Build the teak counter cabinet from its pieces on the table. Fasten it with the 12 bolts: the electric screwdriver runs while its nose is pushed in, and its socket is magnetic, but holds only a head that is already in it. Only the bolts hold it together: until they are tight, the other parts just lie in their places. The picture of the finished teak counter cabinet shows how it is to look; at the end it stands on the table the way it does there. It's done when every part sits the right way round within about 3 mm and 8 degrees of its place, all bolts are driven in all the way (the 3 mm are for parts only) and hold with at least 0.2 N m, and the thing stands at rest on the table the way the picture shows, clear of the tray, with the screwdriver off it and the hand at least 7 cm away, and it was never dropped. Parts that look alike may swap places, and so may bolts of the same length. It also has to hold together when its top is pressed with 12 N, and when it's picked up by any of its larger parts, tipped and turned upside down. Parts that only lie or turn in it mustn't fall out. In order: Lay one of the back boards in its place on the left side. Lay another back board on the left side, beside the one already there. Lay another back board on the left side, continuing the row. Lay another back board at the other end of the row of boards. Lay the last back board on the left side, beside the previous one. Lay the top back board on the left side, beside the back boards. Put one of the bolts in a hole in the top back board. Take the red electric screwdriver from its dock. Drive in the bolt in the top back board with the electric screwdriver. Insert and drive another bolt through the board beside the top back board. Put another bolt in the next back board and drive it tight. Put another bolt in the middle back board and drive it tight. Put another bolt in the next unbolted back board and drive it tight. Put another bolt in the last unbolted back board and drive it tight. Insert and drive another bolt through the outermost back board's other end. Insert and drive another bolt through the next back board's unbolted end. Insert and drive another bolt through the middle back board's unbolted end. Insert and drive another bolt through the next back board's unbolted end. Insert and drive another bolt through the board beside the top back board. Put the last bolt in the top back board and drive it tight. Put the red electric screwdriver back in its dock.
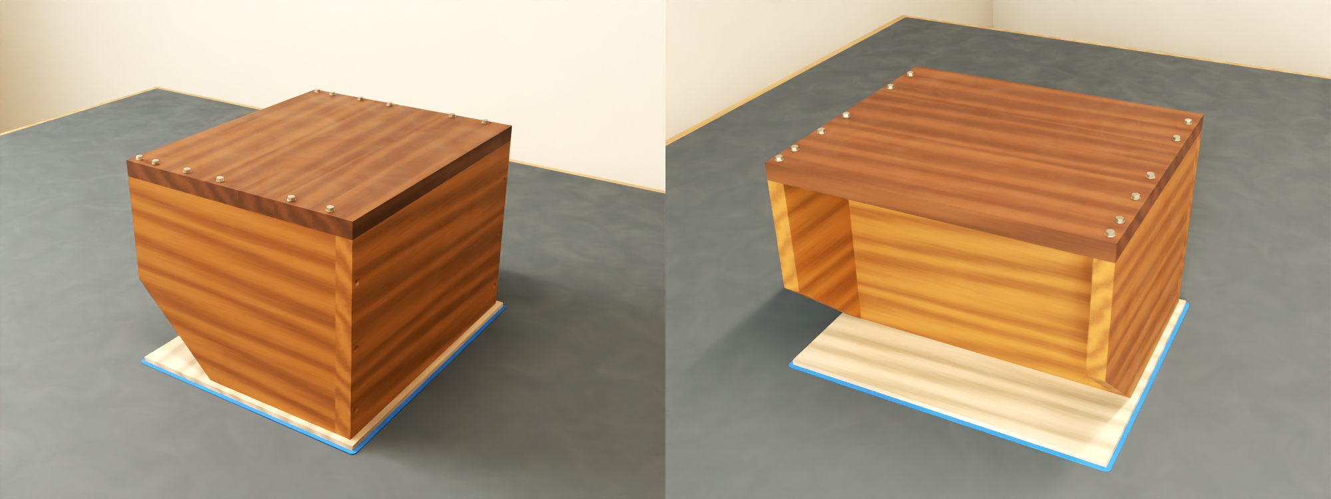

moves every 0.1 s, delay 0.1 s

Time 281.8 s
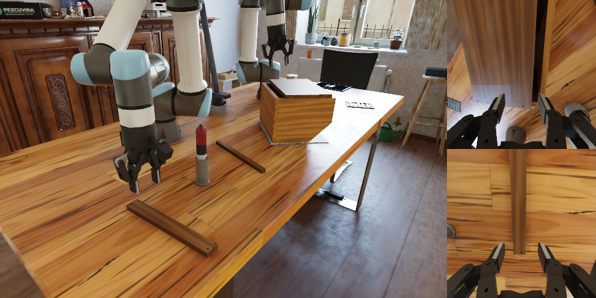C525 R451592400500600500439500421059 L559548570516599501402516493055

R511508492
R517512489
R522515486
R526516483
R528517482
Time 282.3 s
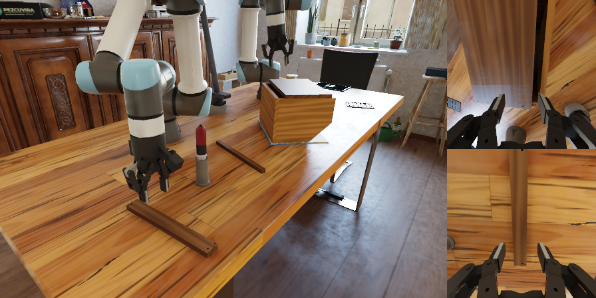C525 R458597395500600500439500421054 L559548570516599501402516493055

R528519482
R525519484
R521519487
R514517491499499499500
R509518494
